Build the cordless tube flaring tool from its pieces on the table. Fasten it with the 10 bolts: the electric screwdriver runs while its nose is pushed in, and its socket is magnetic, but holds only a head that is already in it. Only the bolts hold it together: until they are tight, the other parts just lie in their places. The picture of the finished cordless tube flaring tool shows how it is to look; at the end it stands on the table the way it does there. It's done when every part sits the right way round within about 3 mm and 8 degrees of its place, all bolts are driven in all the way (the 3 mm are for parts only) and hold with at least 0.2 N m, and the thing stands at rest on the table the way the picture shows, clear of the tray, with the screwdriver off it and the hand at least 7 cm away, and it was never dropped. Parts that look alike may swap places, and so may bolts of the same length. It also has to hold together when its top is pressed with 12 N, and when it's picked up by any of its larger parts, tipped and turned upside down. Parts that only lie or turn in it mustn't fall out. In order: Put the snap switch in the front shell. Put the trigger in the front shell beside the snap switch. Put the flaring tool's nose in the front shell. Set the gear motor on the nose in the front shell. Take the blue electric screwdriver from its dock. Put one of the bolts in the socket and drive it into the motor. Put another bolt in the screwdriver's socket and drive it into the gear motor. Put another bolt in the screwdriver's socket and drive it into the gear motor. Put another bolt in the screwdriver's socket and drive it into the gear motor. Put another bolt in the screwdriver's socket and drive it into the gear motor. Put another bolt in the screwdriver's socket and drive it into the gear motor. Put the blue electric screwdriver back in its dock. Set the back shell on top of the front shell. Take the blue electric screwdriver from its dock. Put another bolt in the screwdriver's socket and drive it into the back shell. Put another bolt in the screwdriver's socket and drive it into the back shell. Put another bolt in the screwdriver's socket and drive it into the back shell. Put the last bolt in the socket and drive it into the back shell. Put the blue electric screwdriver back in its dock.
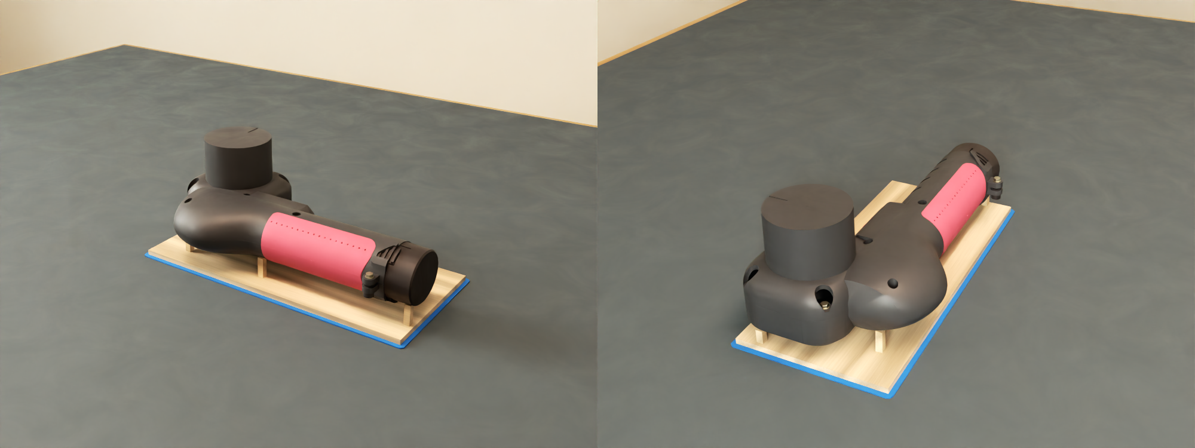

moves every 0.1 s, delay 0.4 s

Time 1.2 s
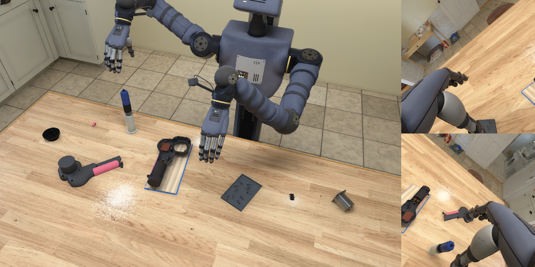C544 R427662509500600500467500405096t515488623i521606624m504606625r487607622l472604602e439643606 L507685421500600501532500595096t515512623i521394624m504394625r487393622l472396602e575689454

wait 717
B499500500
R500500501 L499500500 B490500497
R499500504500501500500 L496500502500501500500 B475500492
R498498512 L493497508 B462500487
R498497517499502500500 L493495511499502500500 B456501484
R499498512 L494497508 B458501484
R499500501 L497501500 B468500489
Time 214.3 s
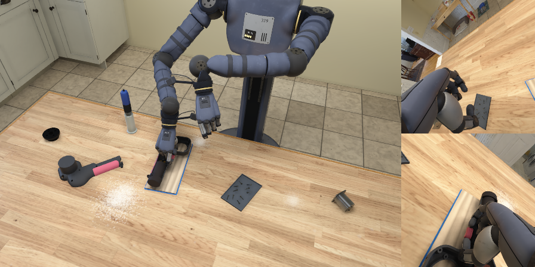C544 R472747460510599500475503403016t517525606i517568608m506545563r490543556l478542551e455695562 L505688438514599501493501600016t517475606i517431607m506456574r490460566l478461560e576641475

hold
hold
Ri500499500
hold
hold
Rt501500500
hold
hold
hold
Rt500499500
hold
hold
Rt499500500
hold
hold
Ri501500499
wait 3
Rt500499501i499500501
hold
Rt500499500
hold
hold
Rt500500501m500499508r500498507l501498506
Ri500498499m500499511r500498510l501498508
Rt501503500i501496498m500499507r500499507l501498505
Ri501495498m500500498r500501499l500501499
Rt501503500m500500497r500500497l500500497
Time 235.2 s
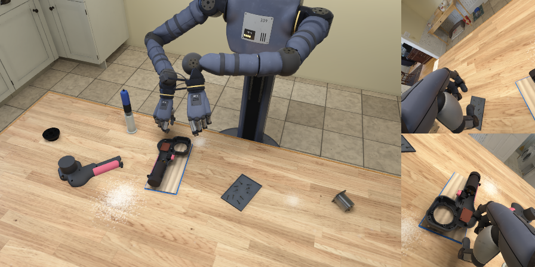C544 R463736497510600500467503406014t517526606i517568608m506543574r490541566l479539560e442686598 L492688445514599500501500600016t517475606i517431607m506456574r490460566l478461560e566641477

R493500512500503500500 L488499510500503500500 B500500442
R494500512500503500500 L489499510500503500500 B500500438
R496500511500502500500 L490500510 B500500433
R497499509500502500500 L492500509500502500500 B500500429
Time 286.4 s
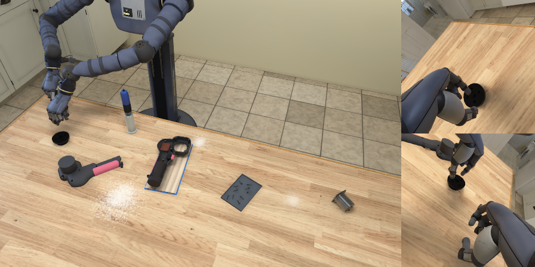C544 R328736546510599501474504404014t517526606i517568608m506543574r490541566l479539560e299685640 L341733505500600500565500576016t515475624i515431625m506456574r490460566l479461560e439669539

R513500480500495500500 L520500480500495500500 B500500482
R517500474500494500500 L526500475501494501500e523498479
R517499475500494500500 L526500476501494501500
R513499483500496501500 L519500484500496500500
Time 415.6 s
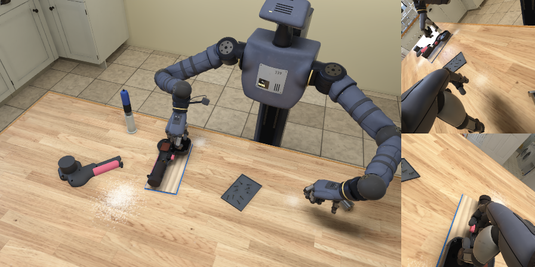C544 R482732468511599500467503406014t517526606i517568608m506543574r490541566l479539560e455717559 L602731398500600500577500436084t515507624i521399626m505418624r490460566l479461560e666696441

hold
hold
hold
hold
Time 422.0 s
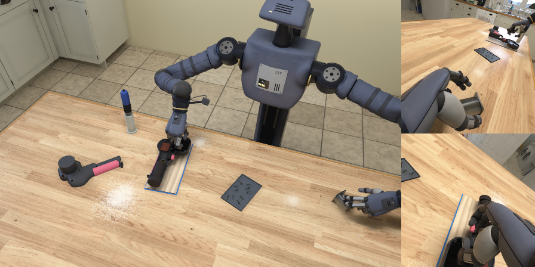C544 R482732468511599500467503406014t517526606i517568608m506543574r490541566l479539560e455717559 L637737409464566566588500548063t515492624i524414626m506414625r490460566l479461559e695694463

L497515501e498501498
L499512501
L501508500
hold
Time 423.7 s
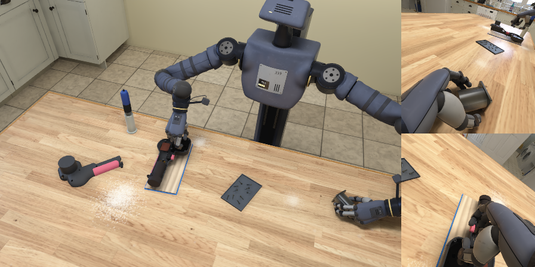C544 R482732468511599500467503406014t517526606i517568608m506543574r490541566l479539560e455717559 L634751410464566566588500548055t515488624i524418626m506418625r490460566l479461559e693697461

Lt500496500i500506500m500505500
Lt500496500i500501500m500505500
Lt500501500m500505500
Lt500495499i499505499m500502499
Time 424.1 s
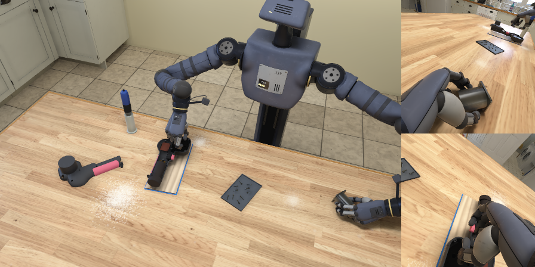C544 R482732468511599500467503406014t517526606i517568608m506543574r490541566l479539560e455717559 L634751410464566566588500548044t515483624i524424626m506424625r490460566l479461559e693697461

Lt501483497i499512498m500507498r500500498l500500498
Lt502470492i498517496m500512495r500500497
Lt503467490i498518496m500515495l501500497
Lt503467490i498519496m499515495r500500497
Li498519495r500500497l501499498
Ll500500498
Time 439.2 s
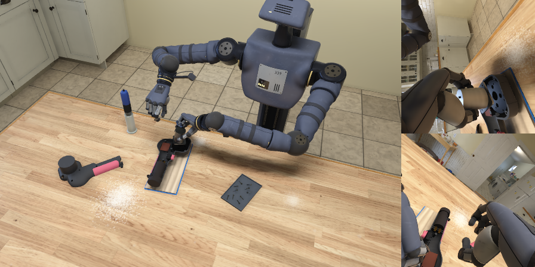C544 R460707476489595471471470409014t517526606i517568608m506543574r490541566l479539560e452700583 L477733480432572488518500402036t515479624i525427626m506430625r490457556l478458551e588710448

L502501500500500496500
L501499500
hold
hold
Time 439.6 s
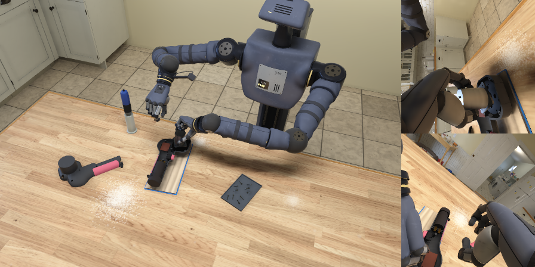C544 R460707476489595472471470409014t517526606i517568608m506543574r490541566l479539560e451700583 L477735479438578490518501402036t515479624i525427626m506430625r490457556l478458551e586707448

hold
Lt503468490
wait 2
Lm499513496
hold
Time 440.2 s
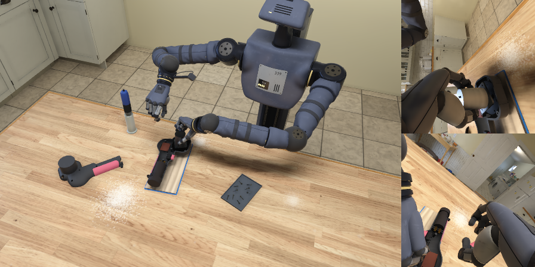C544 R460707476489595471471470409014t517526606i517568608m506543574r490541566l479539560e451700583 L477736479440579489518500402036t515479624i525427626m506430625r490457556l478458551e585705448

hold
Lt502468489
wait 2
Li496520494
hold
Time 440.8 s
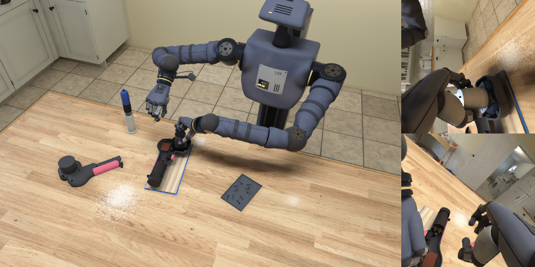C544 R460707476489595472471470409014t517526606i517568608m506543574r490541566l479539560e451700583 L477736479440579489518500402036t516479624i525427626m506430625r490457556l478458551e585705448

hold
hold
hold
hold
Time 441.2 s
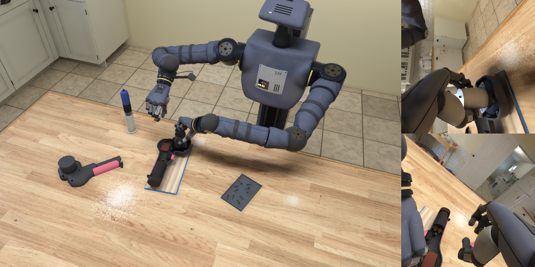C544 R460707476489595472471470409014t517526606i517568608m506543574r490541566l479539560e451700583 L477736479440579489518500402036t516479624i524426626m505430625r490457556l478458551e585705448

hold
hold
hold
hold
hold
hold
hold
hold
hold
hold
hold
hold
Lt501468490
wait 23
Lt501468490
hold
hold
hold
hold
hold
hold
L501498500
L500500500501498498500e499495499
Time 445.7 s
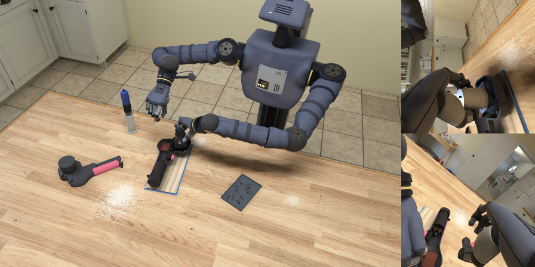C544 R460707476489595472471470409014t517526606i517568608m506543574r490541566l479539560e451700583 L477736479440579489518500402036t515479624i524426626m505430625r490457556l478458551e585705448

L499501500502497497500e497491500
L499501500m501513495e498492500
L500501500e499494499
L502503500e500495498
L502501500m500512495
hold
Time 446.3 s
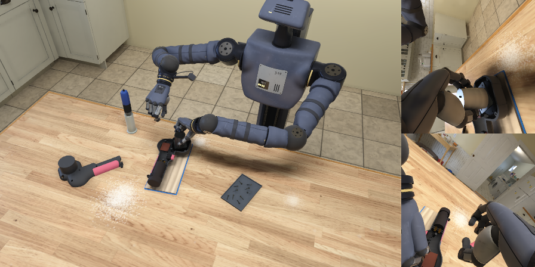C544 R460707476489595471471470409014t517526606i517568608m506543574r490541566l479539560e451700583 L477737479442581489520502402036t515479624i524427626m505430625r490457556l478458551e585703448

hold
L501499500500500499500m499513495
hold
hold
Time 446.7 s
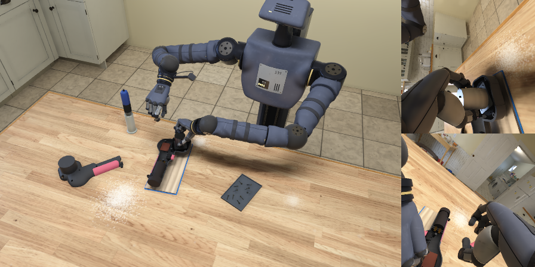C544 R460707476489595471471470409014t517526606i517568608m506543574r490541566l479539560e452700583 L477738479442581489520502402036t514479624i524427625m507430625r490457556l478458551e585702448

Li498519495
hold
hold
Lt504468489i497519495
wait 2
Lt504468490
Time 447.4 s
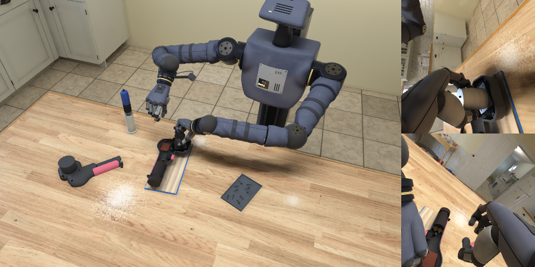C544 R460707476489595471471470409014t517526606i517568608m506543574r490541566l479539560e452700583 L477739479443581489521501402036t514479624i524427625m506430625r490457556l478458551e584701448

hold
hold
hold
hold
Lt505468490
hold
hold
hold
hold
hold
hold
hold
hold
hold
Lt505468490
hold
hold
Lt506468490
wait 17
Lt506468489
hold
hold
hold
hold
hold
hold
hold
hold
hold
hold
hold
hold
L501499500500498501500e502494497
L501499500500496501500m500514495
L502499501t502469489i498520495m500514495e501492497
Re500504498 L503500502500500499500t502471490e500493498
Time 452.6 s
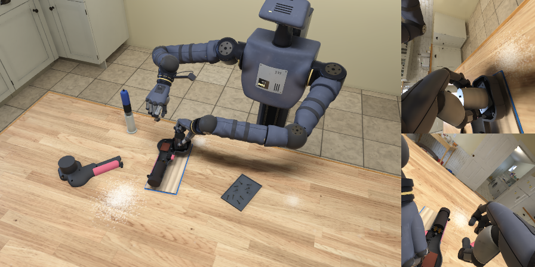C544 R460707476489595471471470409014t517526606i517568608m506543574r490541566l479539560e452700583 L477738479443582489520501402036t515479624i524427625m506430625r490457556l478458551e584701448

L502501501i499521495
L502503501500500499500t504483494i499517496m500504500
Li499511497m500505499
L505506501500500499500i499508498m500504500
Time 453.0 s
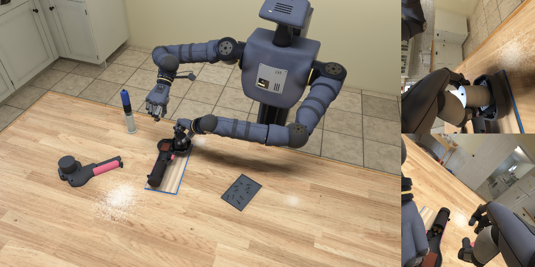C544 R460707476489595471471470409014t517526606i517568608m506543574r490540566l479539560e452699583 L476738479442581487524502403019t515468622i523429625m506439622r490457556l478458551e585699447

Lt502494499i499508498m500505499
L504504500t503492497i500509497m500505498
Lt503491497i499510497m500506499
L504504500t503490496i499511496m499506498
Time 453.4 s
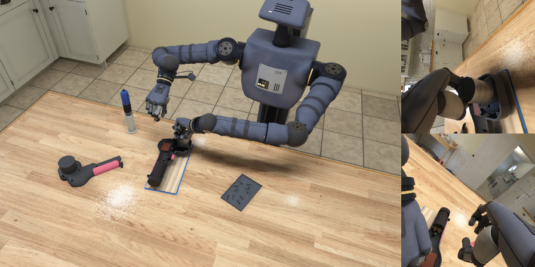C544 R460707476489595471471470409014t517526606i517568608m506543574r490541566l479539560e452700583 L476737479443581487524502403000t515447615i521447622m506449620r490457556l478458551e584698447

Lm499507498
Lt503488495i499511496m499507497
Lt503488494i498512495
Lm500506497
Lt503488494i497512495
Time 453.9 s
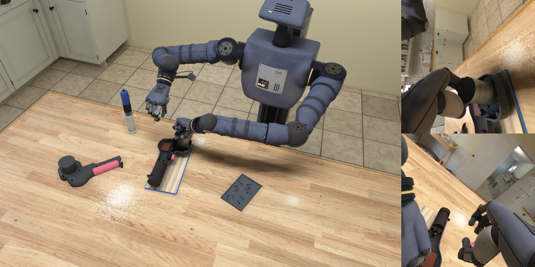C544 R460707476489595471471470409014t517526606i517568608m506543574r490541566l479539560e452700583 L476737479443581487525502403000t515447617i522448623m506452621r490457556l479458551e584698447

Li498512495
hold
Lt503487493i499513494
L504507499t502491495i499509496m500500501l500500501
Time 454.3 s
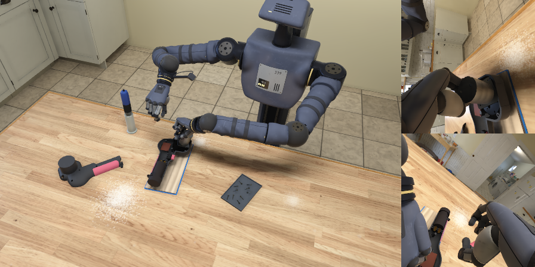C544 R460707476489595471471470409014t517526606i517568608m506543574r490541566l479539560e452700583 L476737479443581487525502403000t515446617i522449623m505455620r490457556l479458551e584698447

Lt500511503i501493501m501487504r500502503l500502502
Lt499533507i501474503m501468506r500502507l500501504
Lt500540508i501465503m503461507r500502506l501502507
Lt500545508i502467503m502466508r500501506l500502507
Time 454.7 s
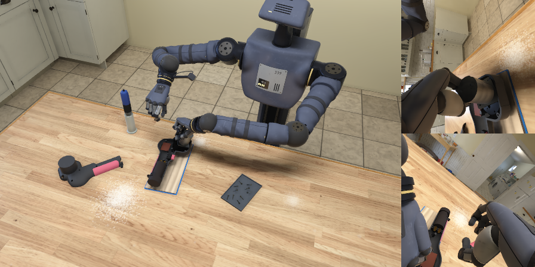C544 R460707476489595471471470409014t517526606i517568608m506543574r490541566l479539560e452700583 L475737479443581487525502403000t516446618i523450624m506457619r490457556l479458551e584697447

Lt499532501i500476499m499481501r500501505l500501504
Lt499513499i499490498l500500502
Lt499504499i499498499
hold
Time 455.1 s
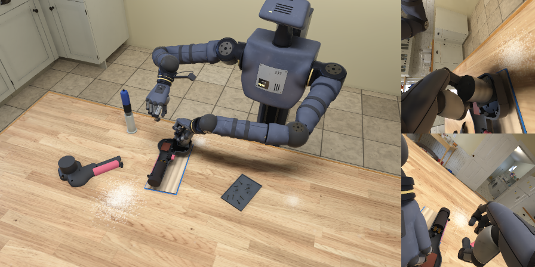C544 R460707476489595472471470409014t517526606i517568608m506543574r490541566l479539560e452700583 L476739479443581487525502403034t516474625i524425626m508425626r490459562l479460556e585698447

Lt500499500i500503501
hold
hold
hold
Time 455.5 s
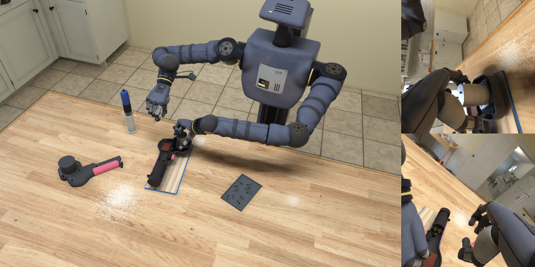C544 R460707476489595471471470409014t517526606i517568608m506543574r490541566l479539560e452700583 L477739479443581487524501403066t515493624i524412625m506414626r490460566l479461559e585698447

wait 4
L501496501
L502492501
L503488500e502490496
Re499500499 L504486500
L505485499
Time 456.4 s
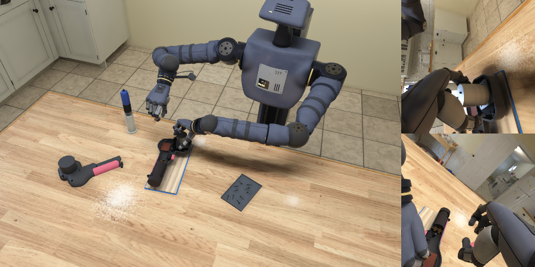C544 R460707476489595471471470409014t517526606i517568608m506543574r490541566l479539560e452700583 L477739479443581487524501403064t515493624i524414625m506414626r490460566l479461560e585698447

L505484500
L504487500
L503491501
L502495501
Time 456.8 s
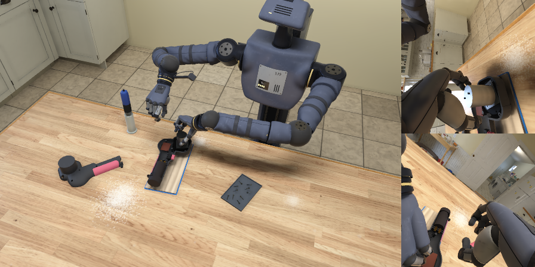C544 R460707476489595472471470409014t517526606i517568608m506543574r490541566l479539560e451700583 L478732479443581487524501403064t515493624i524414625m506414626r490460566l479461560e586694445

hold
hold
hold
hold
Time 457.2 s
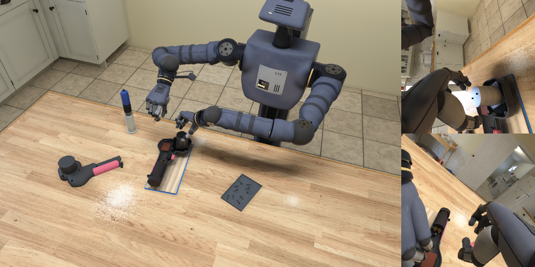C544 R460707476489595471471470409014t517526606i517568608m506543574r490541566l479539560e451700583 L480728479443581487524501403064t515493624i524414625m506414626r490460566l479461560e587692444

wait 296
Rt500499502i499502503
Rt501492510i498511512
Rt502478517i497525517
Rt498468515i499532512
Rt498474508i500522504
Rt498482500
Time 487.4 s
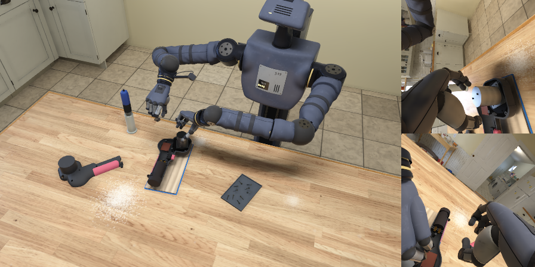C544 R460707476489595471471470409016t517525608i517569610m506543574r490541566l479539560e451700583 L480728479443581487524501403064t515493624i524414625m506414626r490460566l479461560e587692444

Rt499492498i501504499
Ri500504499
hold
hold
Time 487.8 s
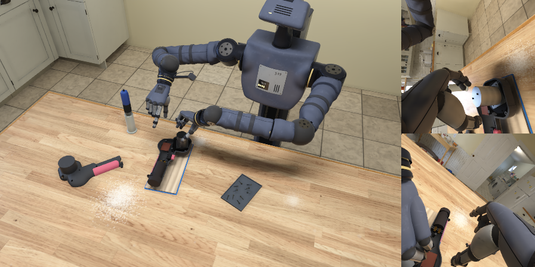C544 R460707476489595471471470409065t516493625i515602625m506543574r490541566l479539560e451700583 L480728479443581487524501403064t515493624i524414625m506414626r490460566l479461560e587692444

hold
hold
hold
hold
hold
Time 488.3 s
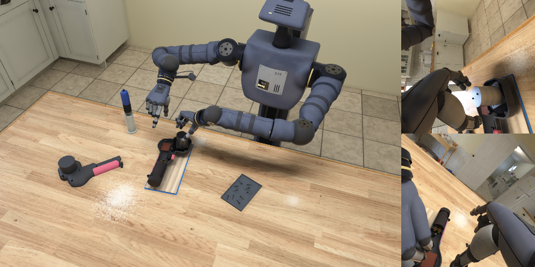C544 R460707476489595471471470409072t515488623i515606624m506543574r490541566l479539560e451700583 L480728479443581487524501403064t515493624i524414625m506414626r490460566l479461560e587692444

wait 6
Rt500501500i500497501
R502502501500501498500t499509502i500486502 L500496500
R505504502500502495500t499513501i500483501 L501490499
R509509504500504491500t500515501i500486501 L506487496501497500500
R514514506499507487500t500511500i500496500 L514488490503493500500e518490489
R518518509499509483500t500504500i500498500 L523491484504489501500
R519521512499510480500t500503500i500493500m500500499r500500499l500501499 L531495480505486501500
R520522513499510479500t500505501i500489500m500500497r500500497l501500497 L533497479506485501500
R521521512499510480500t500507500i500489499l501500497 L532498481506485501500e541491486
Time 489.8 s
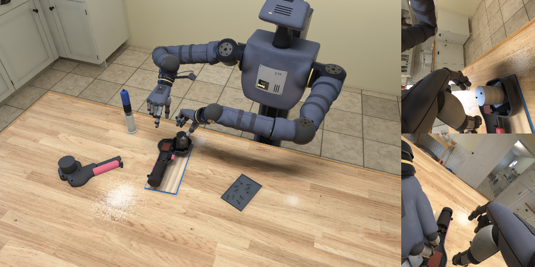C544 R462709477496596472466472410051t515500625i515589625m506543574r490541566l479539560e452700584 L481725478444581487526502403064t515493624i524414625m506414626r490460566l479461560e588690443

R519519511500509482500t500508500m500500497r500500497l501500497e504480516 L528500484505487501500
R515515509500507485500t500500499i500506500m500500503r500500502l500500502 L522499486504490501500
R511510507499505490500l500500502 L516498489503492500500
R508509505500503493500 L511501493503495500500
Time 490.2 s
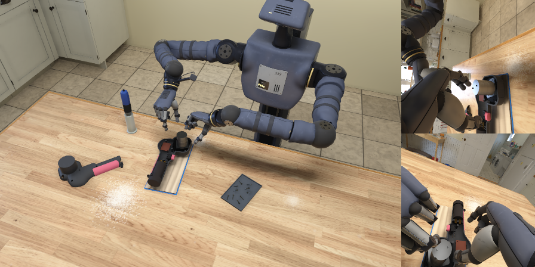C544 R473719482521592468444485418039t515508625i515580626m506543572r490541564l479539558e454694595 L495722469446582481547511412064t515493624i524414625m506414626r490460566l479461560e609686435

R503505503500502496500l499500501 L506499495501497500500
R501502501
Rl500500501 L500499500500500500500
hold
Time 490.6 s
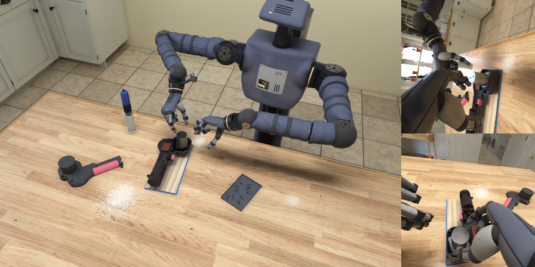C544 R479724485535587465435496424037t515511624i515582625m506543573r490540565l479539558e455686599 L503722464448582478558516420064t515493624i524414625m506414626r490460566l479461560e617683433

hold
hold
hold
hold
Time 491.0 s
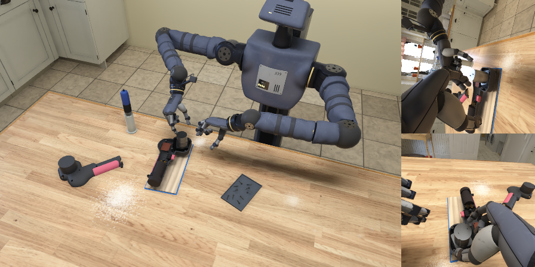C544 R480725486537586465434498425040t515509624i515584625m506543574r490541566l479539559e455685599 L505722463448583478560517422064t515493624i524414625m506414626r490460566l479461560e619683432

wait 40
R500502498
R500506495
R500511492500499499500
R499513490
R500514491
R500514495
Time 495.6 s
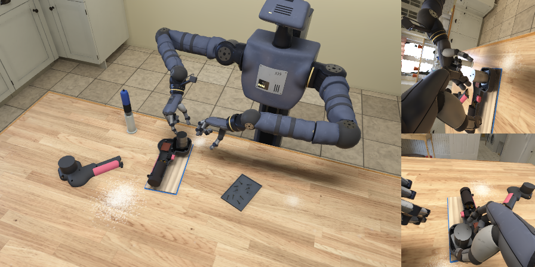C544 R480726486537586465434498425040t515509624i515584625m506543574r490541566l479539560e455686599 L505722463448583478560517422064t515493624i524414625m506414626r490460566l479461560e619683432

R500513498
R500511499499500500500
R500507500
hold
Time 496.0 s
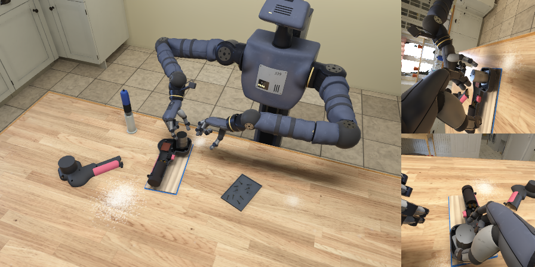C544 R480732482539585465435499424040t515509624i515584625m506543574r490541566l479539560e454697595 L505722463448583478560517422064t515493624i524414625m506414626r490460566l479461560e619683432

hold
hold
hold
hold
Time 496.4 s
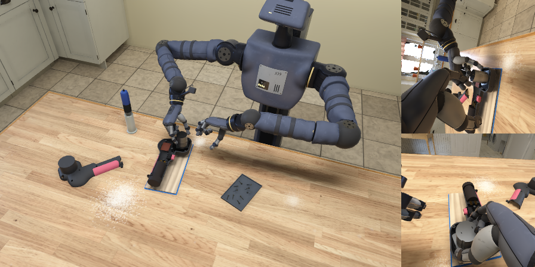C544 R480736481539585464435498424040t515509624i515584625m506543574r490541566l479539560e455698595 L505722463448583478560517422064t515493624i524414625m506414626r490460566l479461560e619683432

hold
Rm500501501
Rt500505500i500495500
hold
Rt500505500i500495500
Rt500504500i500495500
Rt500504500i500495500
Ri500495500
Rt500504500i500499500
